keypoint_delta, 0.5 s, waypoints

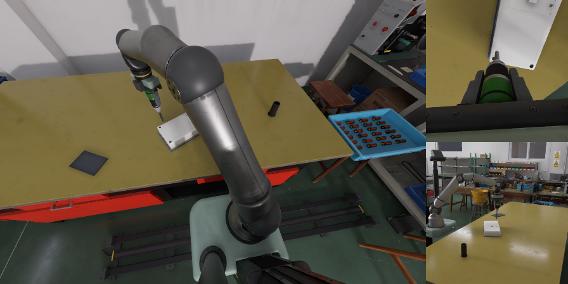R -260 426 505, 0 100 -1, 82 -1 -58, 37. Base. Camera 643, 0 83 55, 100 0 0

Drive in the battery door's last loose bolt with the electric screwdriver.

R475518483529501481469501519 B500500500
